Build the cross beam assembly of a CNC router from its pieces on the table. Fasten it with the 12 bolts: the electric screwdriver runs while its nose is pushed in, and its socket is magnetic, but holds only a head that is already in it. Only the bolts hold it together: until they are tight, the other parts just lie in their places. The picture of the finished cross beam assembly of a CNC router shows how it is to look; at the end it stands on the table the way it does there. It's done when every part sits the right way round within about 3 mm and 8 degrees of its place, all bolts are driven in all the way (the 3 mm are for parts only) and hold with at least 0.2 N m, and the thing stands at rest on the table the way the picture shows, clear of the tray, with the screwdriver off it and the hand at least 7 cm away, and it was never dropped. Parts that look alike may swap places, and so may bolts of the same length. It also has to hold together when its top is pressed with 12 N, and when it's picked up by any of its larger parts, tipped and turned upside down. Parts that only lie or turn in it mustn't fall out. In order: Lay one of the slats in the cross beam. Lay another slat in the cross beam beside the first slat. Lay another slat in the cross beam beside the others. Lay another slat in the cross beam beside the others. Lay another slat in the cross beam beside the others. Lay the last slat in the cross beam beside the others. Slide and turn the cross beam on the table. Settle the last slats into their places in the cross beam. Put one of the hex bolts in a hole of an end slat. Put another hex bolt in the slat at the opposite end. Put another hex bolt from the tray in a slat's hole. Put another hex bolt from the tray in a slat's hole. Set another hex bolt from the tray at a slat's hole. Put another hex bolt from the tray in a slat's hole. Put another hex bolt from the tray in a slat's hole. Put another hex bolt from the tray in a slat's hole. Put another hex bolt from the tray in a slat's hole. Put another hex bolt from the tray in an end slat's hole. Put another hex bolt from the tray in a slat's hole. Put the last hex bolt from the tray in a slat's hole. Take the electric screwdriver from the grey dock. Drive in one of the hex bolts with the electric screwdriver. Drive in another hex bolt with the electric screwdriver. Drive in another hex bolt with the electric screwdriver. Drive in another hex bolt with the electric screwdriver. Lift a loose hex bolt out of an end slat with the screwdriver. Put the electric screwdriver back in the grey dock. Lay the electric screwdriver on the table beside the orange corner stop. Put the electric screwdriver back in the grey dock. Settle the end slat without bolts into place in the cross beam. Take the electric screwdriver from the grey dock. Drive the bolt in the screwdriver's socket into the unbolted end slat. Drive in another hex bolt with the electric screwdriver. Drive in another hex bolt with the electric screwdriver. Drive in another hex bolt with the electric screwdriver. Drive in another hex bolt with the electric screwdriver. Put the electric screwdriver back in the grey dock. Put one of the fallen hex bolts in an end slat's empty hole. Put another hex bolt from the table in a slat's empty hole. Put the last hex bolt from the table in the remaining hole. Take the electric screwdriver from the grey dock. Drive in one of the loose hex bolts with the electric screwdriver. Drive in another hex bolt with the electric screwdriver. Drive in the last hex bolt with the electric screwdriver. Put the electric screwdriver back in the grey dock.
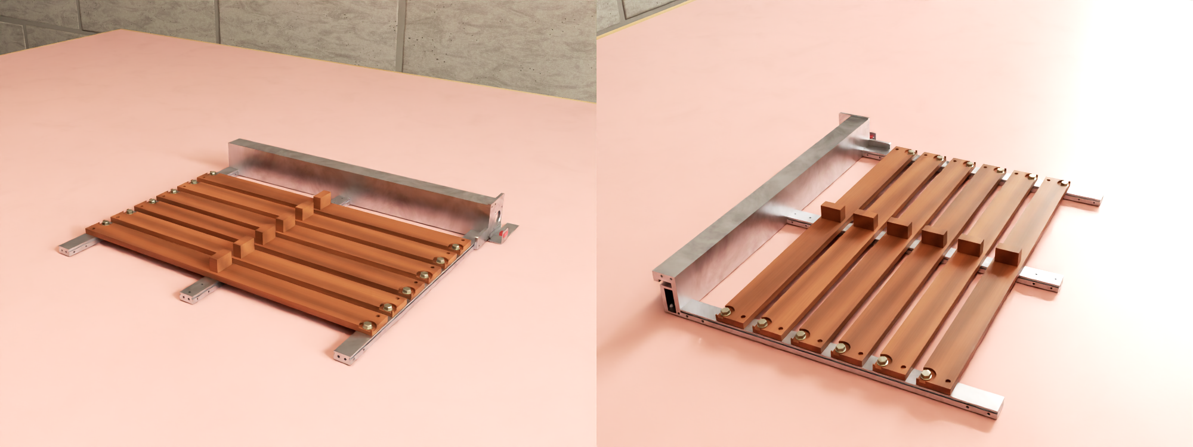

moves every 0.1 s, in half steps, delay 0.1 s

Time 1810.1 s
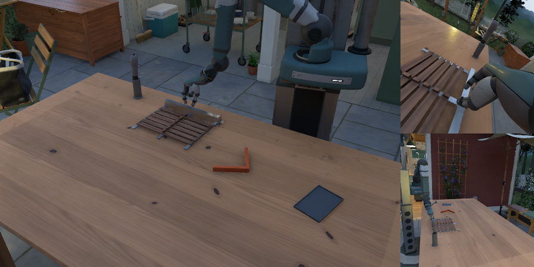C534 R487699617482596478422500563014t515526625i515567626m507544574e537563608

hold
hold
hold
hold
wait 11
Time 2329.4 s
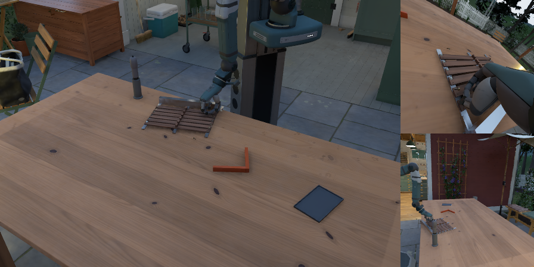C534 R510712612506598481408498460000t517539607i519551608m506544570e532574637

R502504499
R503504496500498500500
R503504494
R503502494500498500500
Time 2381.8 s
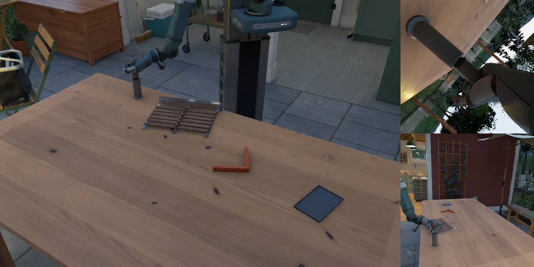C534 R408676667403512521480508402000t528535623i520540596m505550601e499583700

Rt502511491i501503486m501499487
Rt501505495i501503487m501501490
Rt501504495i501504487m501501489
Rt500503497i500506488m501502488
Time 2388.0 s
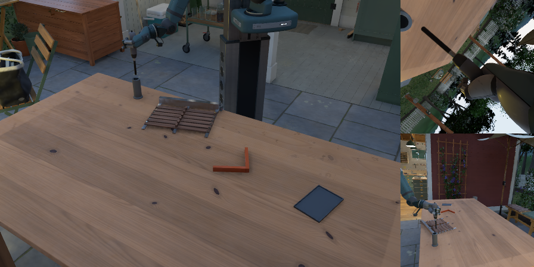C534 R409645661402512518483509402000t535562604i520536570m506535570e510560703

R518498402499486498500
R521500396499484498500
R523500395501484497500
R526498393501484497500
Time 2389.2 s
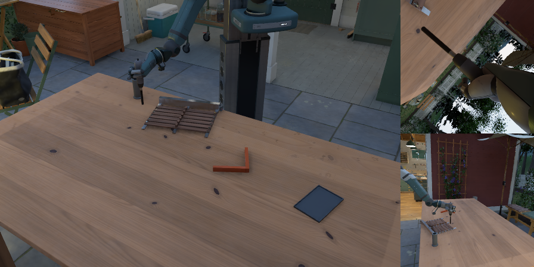C534 R421659607401513491510511401000t535562604i520536569m506535570e514579680

R506554499
R504540498
R504522498
hold
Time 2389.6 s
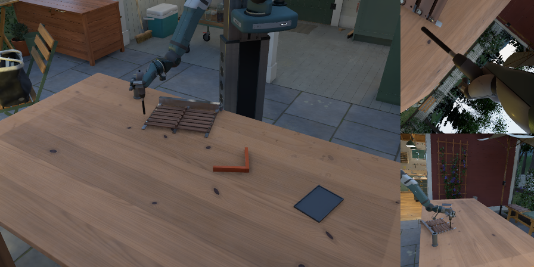C534 R421670606401514491510511401000t535562604i520536569m506535570e512588678

hold
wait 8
Rm500509487
hold
hold
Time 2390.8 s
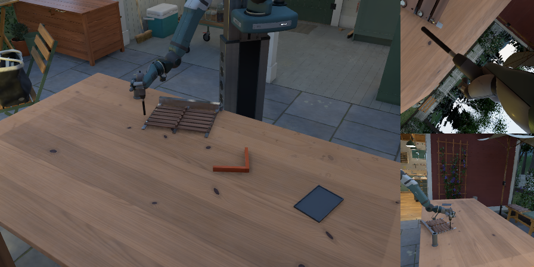C534 R422671606401514491510511401000t535562604i520536570m505535570e512589678

hold
hold
hold
hold
hold
Rm500509486
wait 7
Rm501509486
hold
hold
hold
hold
hold
Rm500509486
hold
hold
R504500498
R510502485500498500500
R517504473500496500500
R525504466499494498500i500511486
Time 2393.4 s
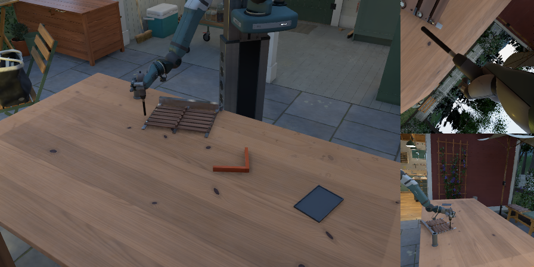C534 R423671605401513490511511401000t535562604i520536570m505535570e513590677

R528502464499494498500
R526502468500494500500
R522504472500494500500
R515508481
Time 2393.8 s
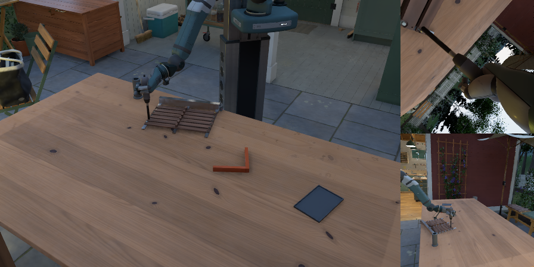C534 R428672598402513486516511402000t535562604i520536570m505535570e515591674

R508508489
hold
hold
hold
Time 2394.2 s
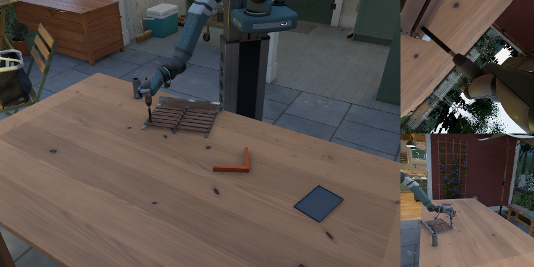C534 R429674595402513484517511402000t535562604i520536570m505535570e516593673

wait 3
R502500499
hold
hold
R501500502
hold
hold
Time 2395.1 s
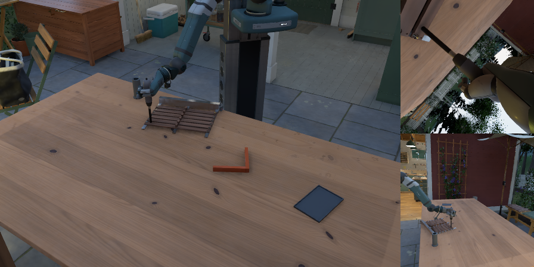C534 R430674595402513484517511402000t535562604i520536570m505535570e516594673

R502500499
R502502499
hold
hold
R502500499
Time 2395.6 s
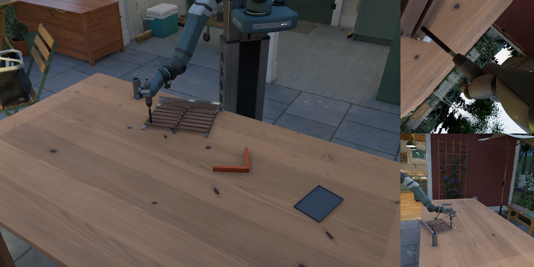C534 R430674595402513484517511402000t535562604i520536570m505535570e516594673

hold
Rm500509485
R500500500
R500502500
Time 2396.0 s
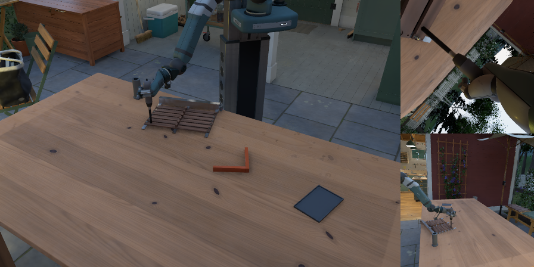C534 R430675595402513484517511402000t535562604i520536569m505535570e516594673

hold
hold
R500502500
R500500500
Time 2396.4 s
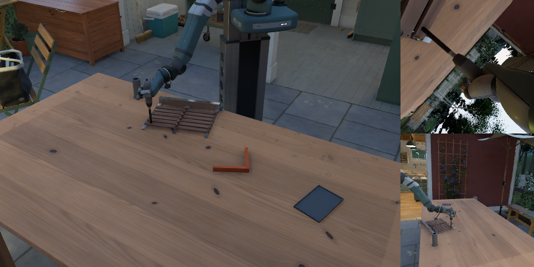C534 R430675595402514484517511402000t535562604i520536569m505534570e516594673

Rm501509486
hold
hold
hold
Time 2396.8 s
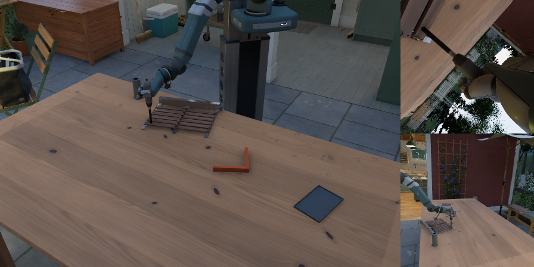C534 R430675595402514484517511402000t535562604i520536569m506534570e516594673

hold
hold
hold
R499492503
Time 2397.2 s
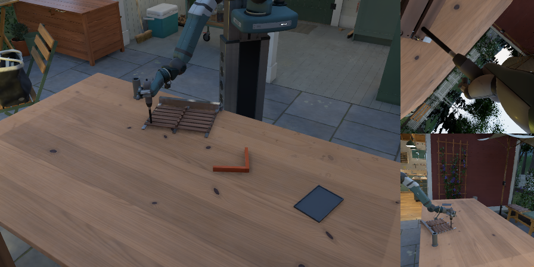C534 R430675595402514484517511402000t535562604i520536569m506534570e516594673

R497478506
R489472517498502501500m500509486
R481478533498506501500
R476490540498506501500
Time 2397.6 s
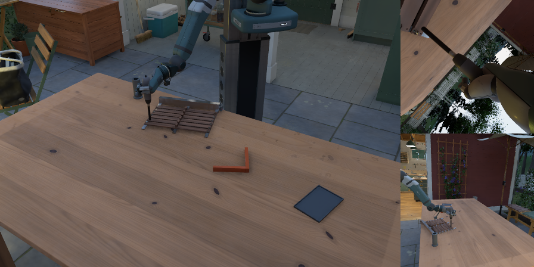C534 R428671597402513486516510402000t535562604i520536569m506534570e515591674

R477496537498506501500
R482498530500506500500
R485500526
R489500517499504498500
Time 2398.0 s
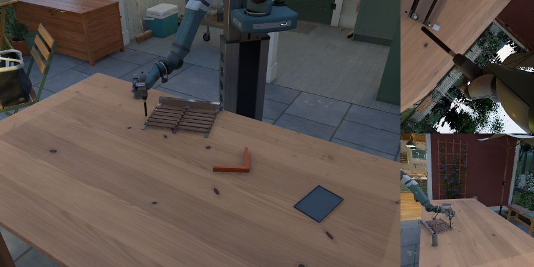C534 R424670605401512490512510401000t535562604i520536569m505534570e513589677

hold
hold
hold
hold
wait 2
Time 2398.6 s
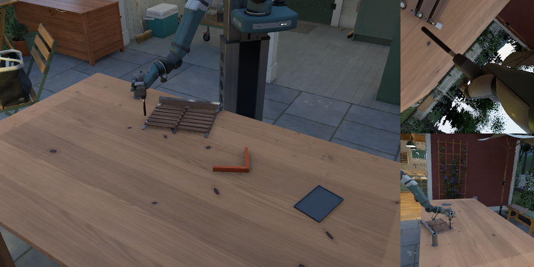C534 R423671606401512491511509401000t535562604i520536569m505535570e512589678

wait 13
Rm500509487
hold
hold
hold
hold
hold
hold
hold
hold
R503498496
R506500481502498499500
R508502468502496499500m501509486
R511502465502496499500
R510502467502496499500
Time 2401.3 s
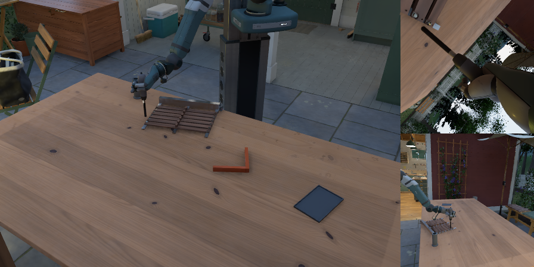C534 R424671603401512489512510401000t535562604i520536569m505535570e513591676

R508508477501496497500
R506510486499498498500
R504508491
R503506496
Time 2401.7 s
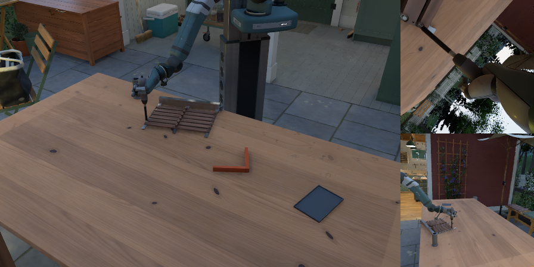C534 R425673598402512487515511402000t535562604i520536569m506535570e514594675

R502502499
R503502501m500509486
hold
hold
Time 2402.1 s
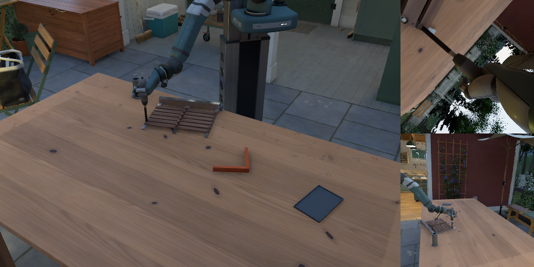C534 R425674597402512487515510402000t535562604i520536569m506535570e514595674

hold
hold
hold
hold
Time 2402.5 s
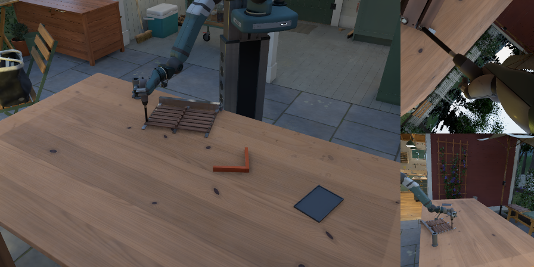C534 R425674597402513487515510402000t535562604i520536569m505535570e514595674

hold
hold
hold
R503500501
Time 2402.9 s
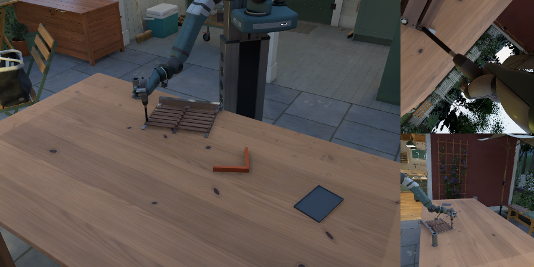C534 R425674597402513487515510402000t535562604i520536569m505535570e514595674

R504500503
R503500505
R501500511
R497500511
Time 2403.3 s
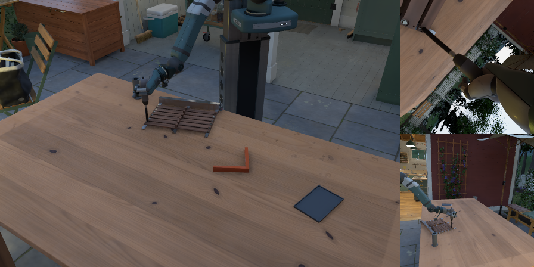C534 R426674598402513487515510402000t535562604i520536569m505535570e514594674

R492500507
R490500499500500500500
R492500493
R498500492
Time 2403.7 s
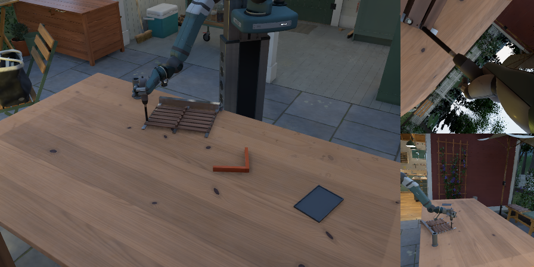C534 R425674599402513487514510401000t535562604i520536569m505534570e514594675

R505500493
R509500495501498502500i501511487
R509500500
R503500505
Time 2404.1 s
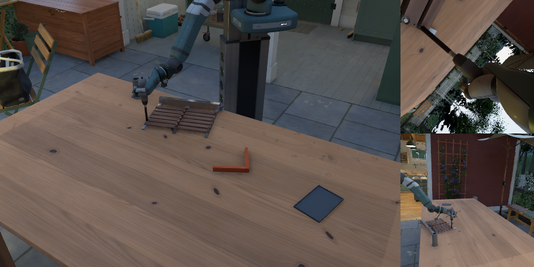C534 R425674598402513487515511402000t535562604i520536569m505535570e514595675

R495500507
hold
R500500500499500498500
Ri500511487
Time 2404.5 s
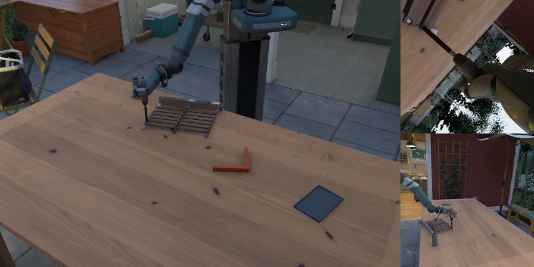C534 R425674599402512487514510402000t535562604i520536569m505534570e514595675

hold
R502500499
hold
hold
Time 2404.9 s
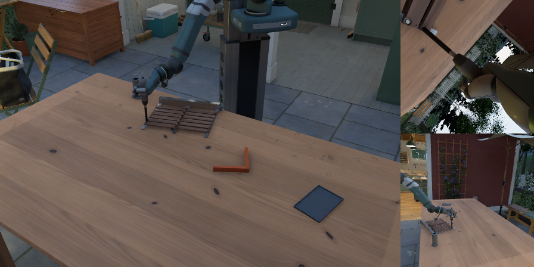C534 R425674598402513487514510402000t535562604i520536569m505534570e514595675

R500500500m501509487
hold
hold
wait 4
Ri500511487
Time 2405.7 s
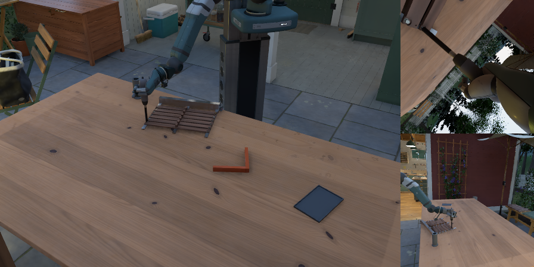C534 R425674598402513487514510402000t535562603i520536569m506534570e514595675

hold
hold
Rm500509487
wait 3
R500502500
R500506500
hold
R500508500t499503498
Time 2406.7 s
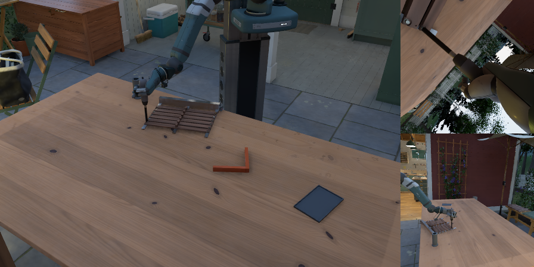C534 R425674598402513487514510402000t535562603i520536569m505534570e514595675

hold
hold
R501506502
R501508502
